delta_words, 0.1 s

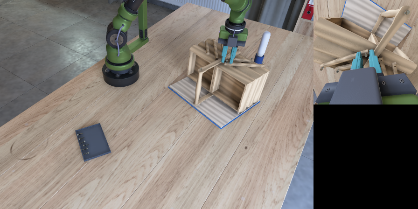R 275 578 860, 0 100 0, -97 0 24, 20. Camera 1533, 0 69 72, 100 -1 0

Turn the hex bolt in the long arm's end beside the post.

R right 0 ccw 5
